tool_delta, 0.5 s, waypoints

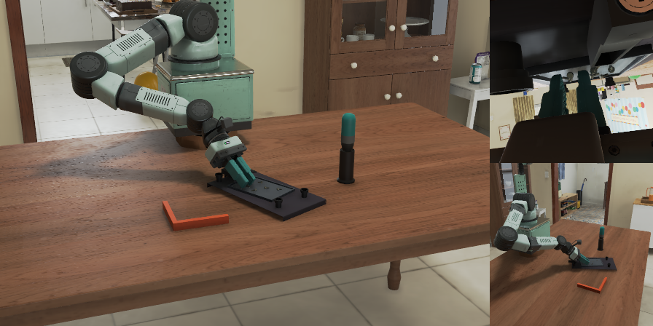R -2 650 1610, 56 60 -57, 72 0 70, 15. Camera 685, 0 35 94, 100 1 0

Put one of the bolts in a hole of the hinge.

R494500495498502499485
